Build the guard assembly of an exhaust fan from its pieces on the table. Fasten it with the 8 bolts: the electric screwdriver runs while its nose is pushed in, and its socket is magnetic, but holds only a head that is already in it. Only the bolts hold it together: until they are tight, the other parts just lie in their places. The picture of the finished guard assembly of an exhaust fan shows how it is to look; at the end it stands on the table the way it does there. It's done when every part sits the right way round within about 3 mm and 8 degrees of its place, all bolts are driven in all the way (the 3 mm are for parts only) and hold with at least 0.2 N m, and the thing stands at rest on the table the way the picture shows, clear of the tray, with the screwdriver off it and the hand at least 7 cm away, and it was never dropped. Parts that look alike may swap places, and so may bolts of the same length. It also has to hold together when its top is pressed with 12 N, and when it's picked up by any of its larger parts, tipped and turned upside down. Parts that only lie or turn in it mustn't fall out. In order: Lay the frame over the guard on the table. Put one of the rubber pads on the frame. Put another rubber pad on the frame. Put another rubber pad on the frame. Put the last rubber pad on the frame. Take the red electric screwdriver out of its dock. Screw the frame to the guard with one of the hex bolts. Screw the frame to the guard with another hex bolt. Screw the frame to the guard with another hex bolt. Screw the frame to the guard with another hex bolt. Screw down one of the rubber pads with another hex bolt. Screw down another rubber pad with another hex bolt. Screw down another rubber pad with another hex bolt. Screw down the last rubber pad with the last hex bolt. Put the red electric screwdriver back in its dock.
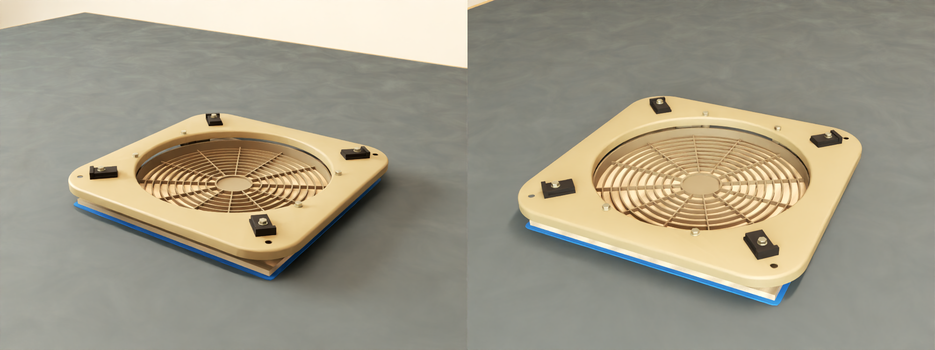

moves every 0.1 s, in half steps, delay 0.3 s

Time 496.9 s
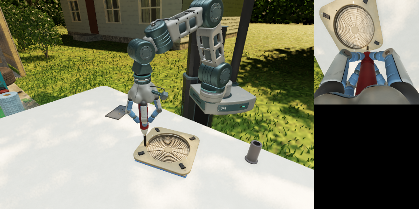C527 R485591386500600504400500492027t500480656i523500656m500525656r477500657e541499419

Rt500513494i473494485m502477488r531495481
Rt500507497i482493491m502485493r522495488
Rt500505498i487495494m502490495r516497492
Rt500503499i491496497m503493497r512497495
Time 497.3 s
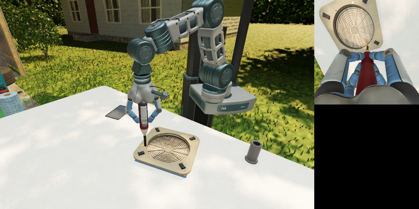C527 R485591386500600504400500493027t500479656i524500656m500525656r477500657e542500418

Rt500502499i493497498m502495498r509498496
R500508500t500501500i495498499m502496499r507498497
Ri496498499m501498500r506499498
Rt500501500i497498499m501498500r505499498
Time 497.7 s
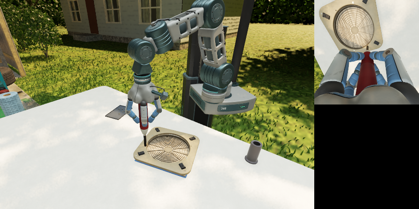C527 R485591386500600504400500493029t500478657i525500657m500526656r476500657e542500418

Rt500501500i498499499m501499500r504499499
Ri498499500m501499500r504499499
Ri498499500m501499500r504499499
Rt500501500i499499500r503499499
Ri498499499m501500500r503499499
Ri498499499
Rt500500499
Rr502499500
Rt500506498i489499496m501489496r511499496
Rt500515493i475499488m501476488r525499487
R502506501t500524487i463499477m501464478r537499476
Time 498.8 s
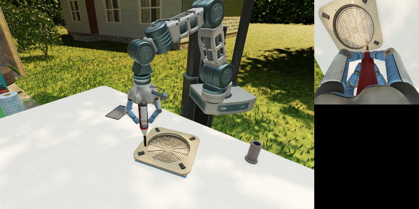C527 R485591386500600504400500493032t500477657i526500657m500528657r476500658e542500418

Rt500525485i461499474m501462475r540499473
Rt500524486m501463476r539499474
Ri462499475m501463476r539499474
Rm501463476
Rm501463476
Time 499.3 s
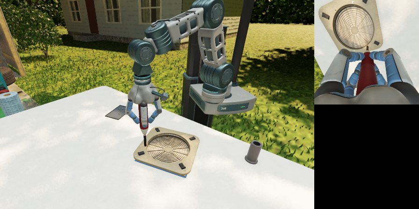C527 R485592386500600504400500493028t500480656i524500656m500526656r477500657e542500418

Rm501463477
Rm501463477
Rm501463477
R500496500m501463477
R500480500m501463477e500478496
R499464502m501463477e500458496
R500448500m501463477e499444497
R502452501m501463477e499448497
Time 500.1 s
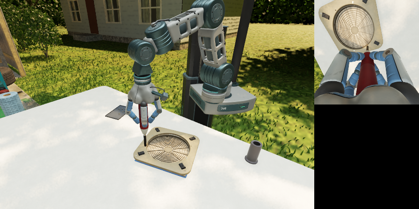C527 R485591386500600504400500493028t500480656i524500656m500526656r477500657e542500418

R500464500m501463477e501460498
R500480500m501463476
Rm501463476
Rm501463476
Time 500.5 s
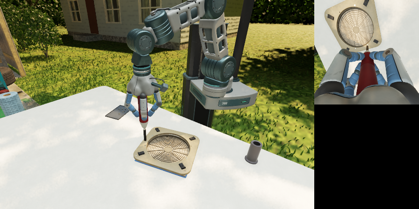C527 R485582386500600504400501493028t500480656i524500657m500526656r477500657e542489418

Rm501463476
Rm501463476
Rt500523487m501463476
R502498501m501463476
